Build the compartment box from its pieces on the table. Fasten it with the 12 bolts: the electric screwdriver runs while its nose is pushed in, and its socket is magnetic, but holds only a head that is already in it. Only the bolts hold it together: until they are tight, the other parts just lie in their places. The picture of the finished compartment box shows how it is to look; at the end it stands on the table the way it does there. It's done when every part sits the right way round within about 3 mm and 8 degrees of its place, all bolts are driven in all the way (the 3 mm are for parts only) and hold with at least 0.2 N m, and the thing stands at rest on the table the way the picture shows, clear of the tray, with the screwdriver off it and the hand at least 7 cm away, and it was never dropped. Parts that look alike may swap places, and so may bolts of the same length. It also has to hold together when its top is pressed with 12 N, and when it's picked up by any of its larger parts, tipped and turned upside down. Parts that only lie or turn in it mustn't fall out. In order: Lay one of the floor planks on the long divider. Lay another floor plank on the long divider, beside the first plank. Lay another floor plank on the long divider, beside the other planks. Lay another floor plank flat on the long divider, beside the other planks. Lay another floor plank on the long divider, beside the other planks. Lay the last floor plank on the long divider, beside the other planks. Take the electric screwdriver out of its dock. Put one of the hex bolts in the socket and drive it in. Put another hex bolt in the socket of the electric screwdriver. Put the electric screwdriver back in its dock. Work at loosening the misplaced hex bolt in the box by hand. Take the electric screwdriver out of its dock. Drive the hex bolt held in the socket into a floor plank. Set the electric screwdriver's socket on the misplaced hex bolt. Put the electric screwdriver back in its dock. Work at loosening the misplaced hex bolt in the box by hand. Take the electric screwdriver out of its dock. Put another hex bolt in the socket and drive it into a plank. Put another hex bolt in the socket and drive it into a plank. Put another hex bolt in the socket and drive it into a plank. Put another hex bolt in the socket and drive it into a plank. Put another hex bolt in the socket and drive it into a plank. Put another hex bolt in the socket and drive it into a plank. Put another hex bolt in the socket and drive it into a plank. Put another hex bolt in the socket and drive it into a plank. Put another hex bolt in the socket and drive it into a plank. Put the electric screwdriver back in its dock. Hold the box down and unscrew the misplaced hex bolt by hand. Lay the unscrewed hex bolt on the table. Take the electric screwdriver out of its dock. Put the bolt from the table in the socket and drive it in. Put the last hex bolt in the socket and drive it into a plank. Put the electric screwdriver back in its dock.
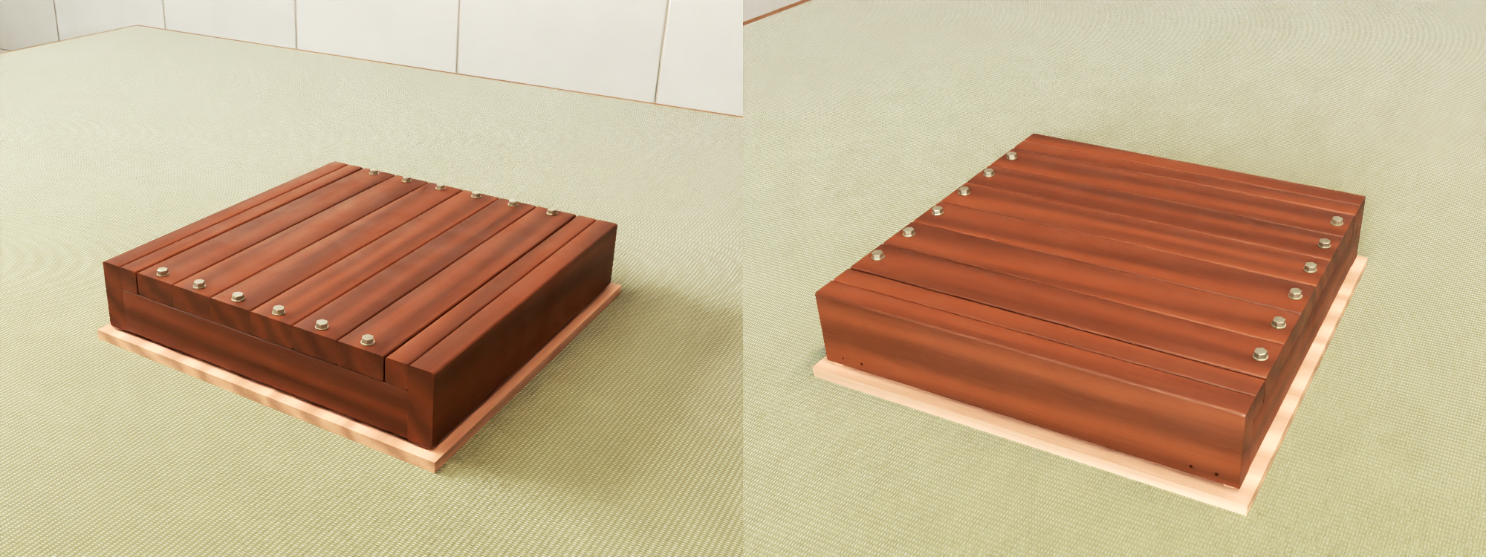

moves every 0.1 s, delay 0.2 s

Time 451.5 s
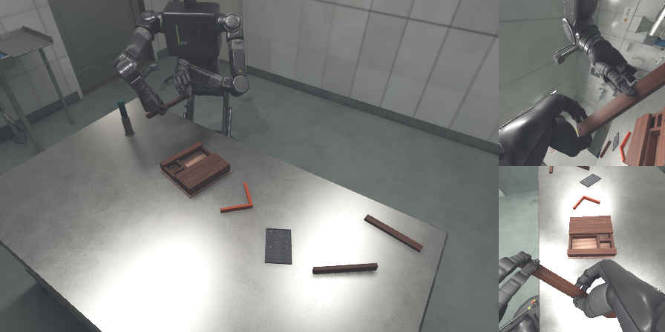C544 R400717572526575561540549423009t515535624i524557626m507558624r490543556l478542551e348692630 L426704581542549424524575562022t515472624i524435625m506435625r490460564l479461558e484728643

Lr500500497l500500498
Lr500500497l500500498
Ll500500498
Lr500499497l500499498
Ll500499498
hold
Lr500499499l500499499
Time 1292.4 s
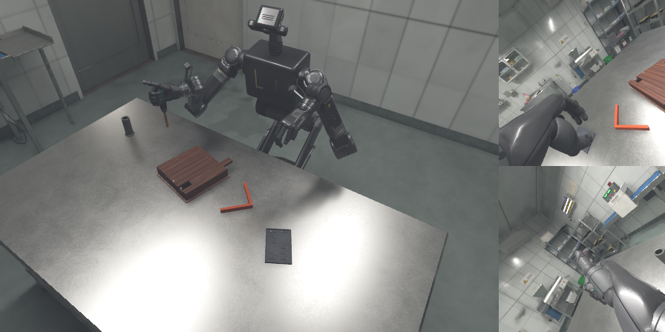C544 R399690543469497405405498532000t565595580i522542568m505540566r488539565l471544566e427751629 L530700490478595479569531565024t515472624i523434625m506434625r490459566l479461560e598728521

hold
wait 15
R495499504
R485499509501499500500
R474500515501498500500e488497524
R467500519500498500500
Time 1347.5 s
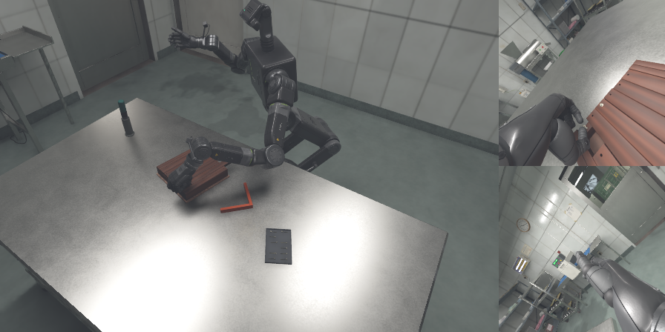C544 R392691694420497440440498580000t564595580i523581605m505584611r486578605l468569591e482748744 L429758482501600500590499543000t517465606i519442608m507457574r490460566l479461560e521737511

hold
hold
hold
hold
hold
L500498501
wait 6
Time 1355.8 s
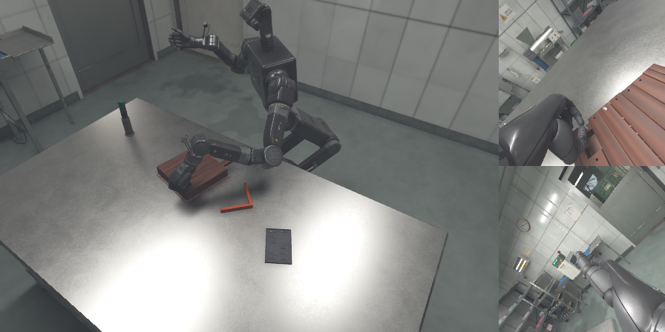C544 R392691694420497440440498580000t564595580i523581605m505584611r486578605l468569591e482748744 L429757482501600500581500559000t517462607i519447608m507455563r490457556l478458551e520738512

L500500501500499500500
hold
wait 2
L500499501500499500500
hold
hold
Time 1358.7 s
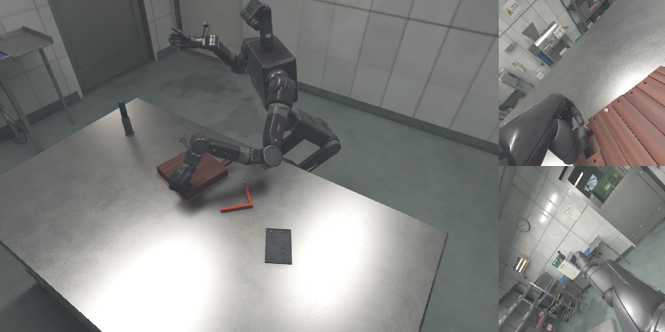C544 R392691694420497440440498580000t564595580i523581605m505584611r486578605l468569591e482748744 L429757482500600500577500564000t517462607i519447608m507455563r490457556l478458551e519739513

hold
hold
hold
hold
Lt503492496
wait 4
L500499501500499500500
hold
hold
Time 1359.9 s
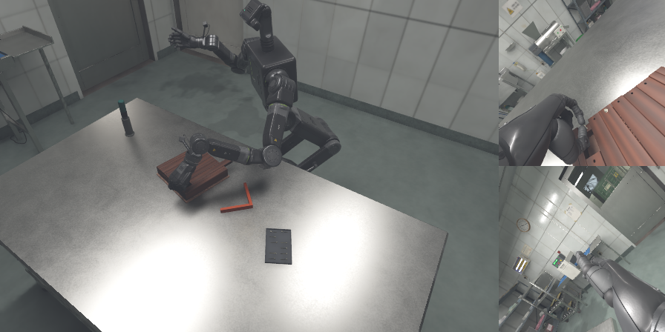C544 R392691694420497440440498580000t564595580i523581605m505584611r486578605l468569591e482748744 L429757482500600500576500565000t518462607i521447608m507455563r490457556l478458551e519739513

hold
L500499501500499500500
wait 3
L500499500500499500500
hold
hold
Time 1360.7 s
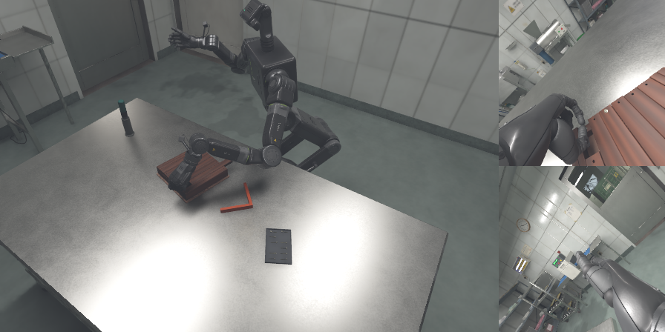C544 R392691694420497440440498580000t564595580i523581605m505584611r486578605l468569591e482748744 L429757482501600500575500566000t518462607i521447608m507455563r490457556l478458551e518739513

L500499500500499500500
Lt503491495
hold
hold
L500499500500499500500
hold
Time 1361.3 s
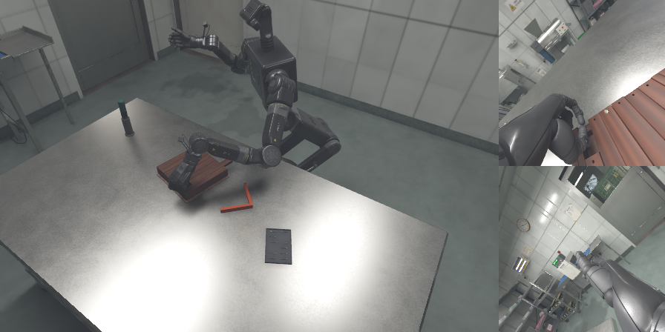C544 R392691695420497440440498580000t564595580i523581605m505584611r486578605l468569591e482748744 L429757482501600500574499567000t519463607i521447608m507455563r490457556l478458551e518739513

hold
L500499500499499500500
hold
L500500500
hold
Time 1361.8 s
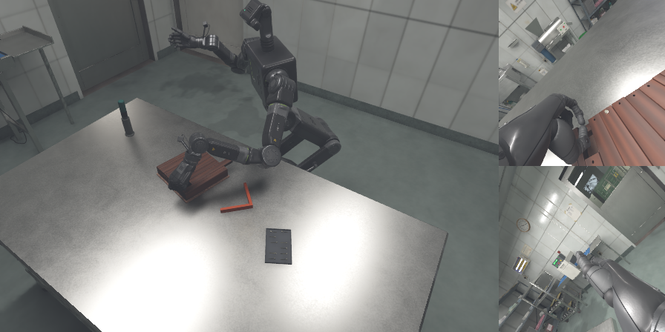C544 R392691695420497440440498580000t564595580i523581605m505584611r486578605l468569591e482748744 L429757482501600500573500568000t519463607i521447608m507455563r490457556l478458551e518739513

L500500500500499500500
hold
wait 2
L500500500501499500500
L501500500
L501500500500499500500
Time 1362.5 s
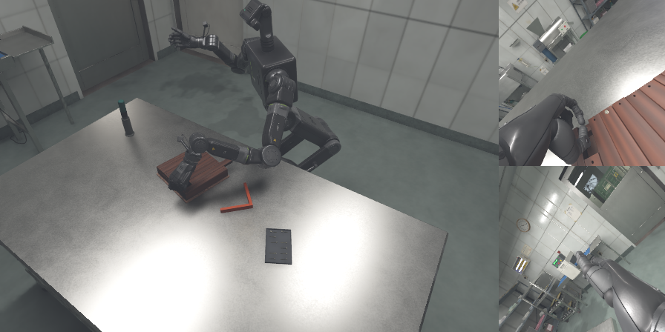C544 R392691695420497440440498580000t564595580i523581605m505584611r486578605l468569591e482748744 L429757482501600499572500569000t519463607i521447608m507455563r490457556l478458551e518739513

hold
hold
L500500500500499500500
hold
hold
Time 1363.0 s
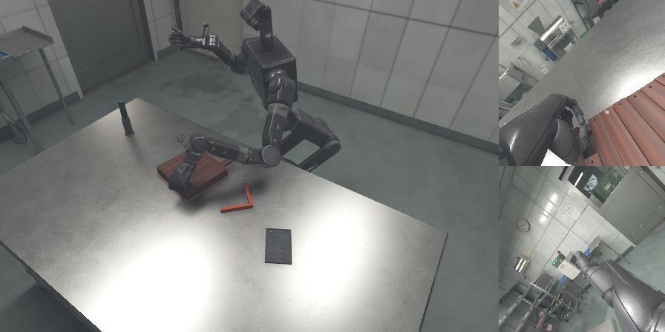C544 R392691695420497440440498580000t564595580i523581605m505584611r486578605l468569591e482748744 L429757482500600500571500570000t519463607i521447608m507455563r490457556l478458551e518739513

hold
L501499500500499500500
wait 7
Lt501492496
Lt501497499i500503499
Lt500501500i500499500
hold
Lt500502500i500498500
Lt499503500i499496500m500501503r500501502l500501501
Lt499501500i499496500m500501506l500501503
Li498497500m500502507r500502506l500501503
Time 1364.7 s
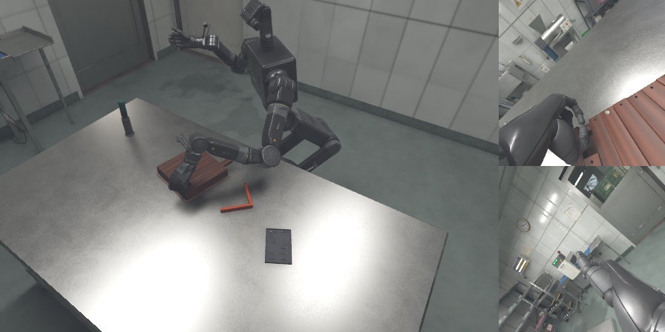C544 R392691695420497440440498580000t564595580i523581605m505584611r486578605l468569591e482748744 L429757482500600500570500571000t520463607i521445608m507455563r490457556l478458551e518740513

Lt499500500m500500506r500501504l501502505
Lm499500505r500503504l500501504
Li499500500r500502503l500500503
Lm500500502r500501503l500500502
hold
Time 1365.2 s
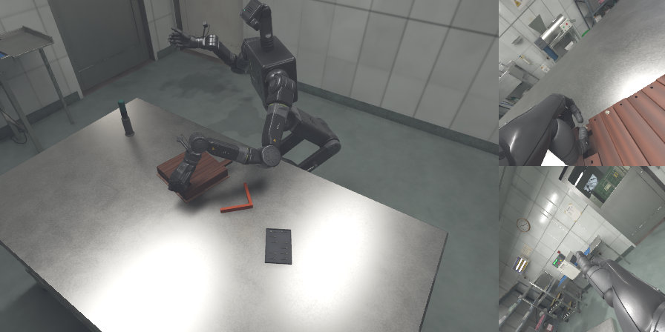C544 R392691695420497440440498580000t564595580i523581605m505584611r486578605l468569591e482748744 L429757482500600500570500571001t518465607i519441608m506457572r490460562l478461556e518740513

Ll501500501
Lr500499501l501500501
Lr500499501
Ll500501501
L500496500
L501493500t499504500i499496500
L501490501t499508501i499492500
L501487504500502500500
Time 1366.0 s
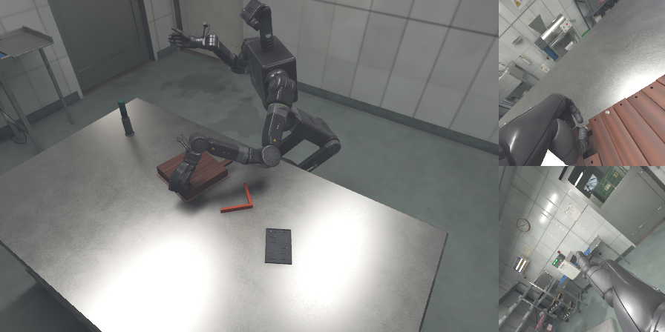C544 R392691695420497440440498580000t564595580i523581605m505584611r486578605l468569591e482748744 L429757482500600500570500571001t518465607i518441608m507457574r490460566l479461559e517739513

L502483507500503500500t500504500
L502481509500504500500t500501499
L501484508500504500500
L501489506500503500500
hold
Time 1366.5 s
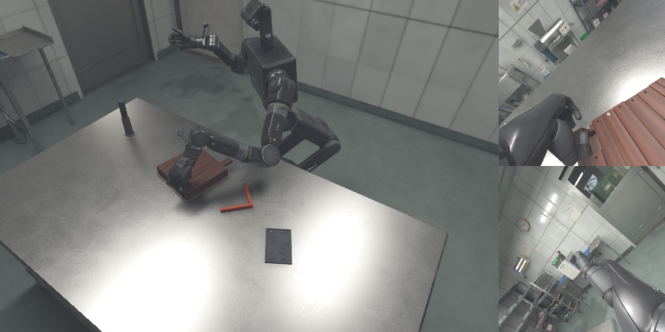C544 R392691695420497440440498580000t564595580i523581605m505584611r486578605l468569591e482748744 L430750484500600500573500569013t517473607i517433608m506457574r490460566l479461560e517737512

hold
hold
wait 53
L501499500500501500500t500498500i500502500
L500502498500505500500t500495500i500505500
L500506496500510500500
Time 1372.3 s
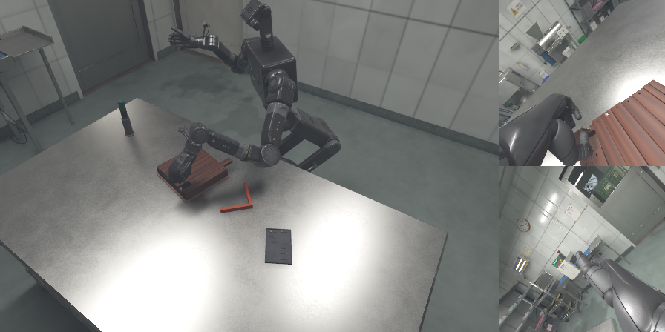C544 R392691695420497440440498580000t564595580i523581605m505584611r486578605l468569591e482748744 L430748486500600500575500567013t517472607i517433608m506457574r490460566l479461560e516737512

L499510493500514500500i501505500
L499513491500516500500i500505500
L499513493500513501500t500499500i500504500
L500511496500508501500t500498500
L500507499500504500500t500499499i500501499
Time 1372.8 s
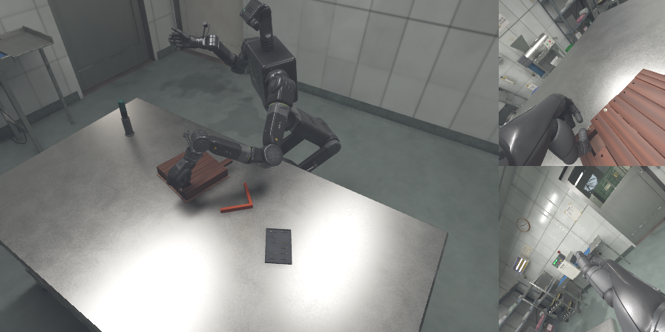C544 R392691695420497440440498580000t564595580i523581605m505584611r486578605l468569591e482748744 L429753482501600500587499550004t517467607i518441608m506457574r490460566l479461560e519736511

L500505500500502500500t501499498i501503498l500500499
Lt501496497i501505497m500500497r500500497l501500498
Lt501495498i501506498l501499497
Lt500497499i500503499m500500497r500500497
Lt499502502i499495502m500500502r500500502l500500502
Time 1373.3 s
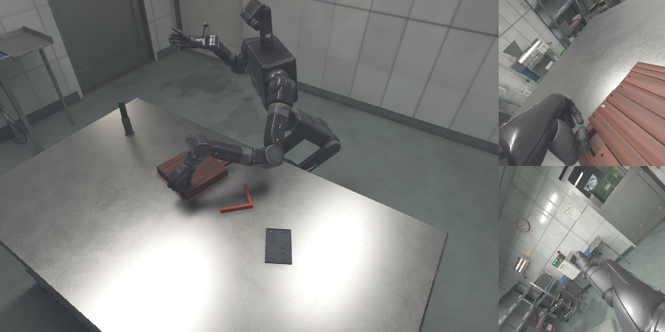C544 R392692694420497440440498580000t564595580i523581605m505584611r486578605l468569591e482748744 L429756482500600500590500545000t518464604i519445606m507457572r490460564l479461558e521737511

Lr500500502l500500502
Li499496502r500500502
Lm500500502r500500501l500500501
Lr500500501
L500500500
hold
L500501501
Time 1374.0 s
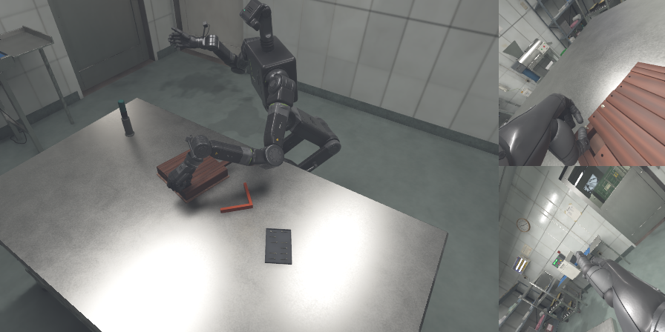C544 R392691694420497440440498580000t564595580i523581605m505584611r486578605l468569591e482748744 L429756482500600500589500545000t517465606i518442608m507457574r490460566l479461559e521737511

hold
L501501501
L501501500
hold
L500500500
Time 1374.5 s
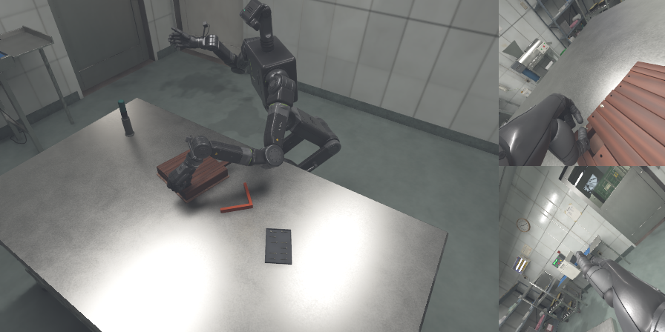C544 R392691694420497440440498580000t564595580i523581605m505584611r486578605l468569591e482748744 L428757482500600500589500545000t517465606i518442608m507457575r490460566l479461559e521738511

hold
hold
L501499500
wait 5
Lt500497500i500504500
Lt500495500i501505500
Li501505500
